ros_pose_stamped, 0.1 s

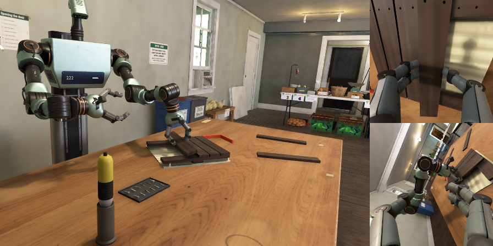R 628 -64 1007, -2 100 -3, 50 -2 -87, 66, tips 0 -42 145, 12 41 146, -12 41 147. L 671 216 828, 9 24 -97, -35 -90 -26, 41, tips 0 29 145, 12 -30 146, -12 -30 146. Base. Camera 1528 -589 1168, -70 68 -21, 69 72 5
right_pose: {position: {x: 0.6278, y: -0.0640, z: 1.0067}, orientation: {x: -0.692, y: -0.194, z: -0.171, w: 0.674}}
right_gripper: {position: 0.0657}
right_thumb: {thumb_x: 0.0000, thumb_y: -0.0419, thumb_z: 0.1454}
right_index: {index_x: 0.0115, index_y: 0.0409, index_z: 0.1464}
right_middle: {middle_x: -0.0115, middle_y: 0.0409, middle_z: 0.1465}
left_pose: {position: {x: 0.6709, y: 0.2159, z: 0.8278}, orientation: {x: -0.974, y: 0.184, z: -0.020, w: 0.130}}
left_gripper: {position: 0.0414}
left_thumb: {thumb_x: 0.0000, thumb_y: 0.0290, thumb_z: 0.1448}
left_index: {index_x: 0.0115, index_y: -0.0296, index_z: 0.1463}
left_middle: {middle_x: -0.0115, middle_y: -0.0295, middle_z: 0.1460}
base: {forward: 0.0000, left: 0.0000, turn_left: 0.000}

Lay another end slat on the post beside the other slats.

right_pose: {position: {x: 0.6276, y: -0.0640, z: 1.0068}, orientation: {x: -0.692, y: -0.194, z: -0.171, w: 0.674}}
right_gripper: {position: 0.0661}
right_thumb: {thumb_x: 0.0000, thumb_y: -0.0423, thumb_z: 0.1453}
right_index: {index_x: 0.0115, index_y: 0.0414, index_z: 0.1464}
right_middle: {middle_x: -0.0115, middle_y: 0.0415, middle_z: 0.1465}
left_pose: {position: {x: 0.6705, y: 0.2153, z: 0.8261}, orientation: {x: -0.974, y: 0.185, z: -0.022, w: 0.129}}
left_gripper: {position: 0.0265}
left_thumb: {thumb_x: 0.0000, thumb_y: 0.0071, thumb_z: 0.1379}
left_index: {index_x: 0.0115, index_y: -0.0109, index_z: 0.1413}
left_middle: {middle_x: -0.0115, middle_y: -0.0117, middle_z: 0.1411}
base: {forward: 0.0003, left: 0.0000, turn_left: 0.000}
